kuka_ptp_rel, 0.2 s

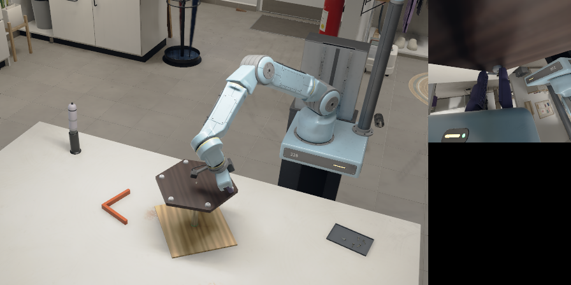R joints 36 55 23 73 -33 92 -164, 583 -193 219, -28 35 -89, -86 -50 8, 21. Torso joints 590. Base. Camera 1855 178 1266, -79 -27 -56, -36 93 6

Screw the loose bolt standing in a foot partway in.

PTP_REL {A1 -0.06, A2 -4.21, A3 -0.34, A4 6.88, A5 1.83, A6 -11.66, A7 6.09}
GRIP(21.3)
